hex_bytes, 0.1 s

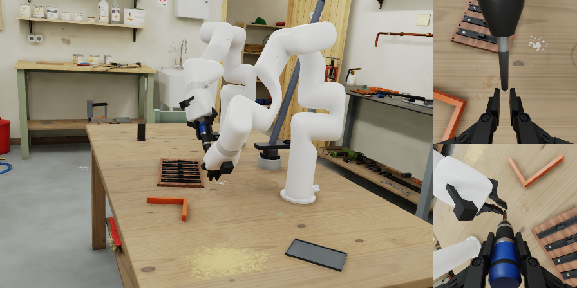R -19 342 1395, 22 81 -54, -78 48 40, 31. L 27 460 1292, -22 79 57, 93 0 36, 15. Camera 560, 2 27 96, 100 -7 0

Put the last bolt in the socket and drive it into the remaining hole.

800800800800800800FFF800800800800800800CE5
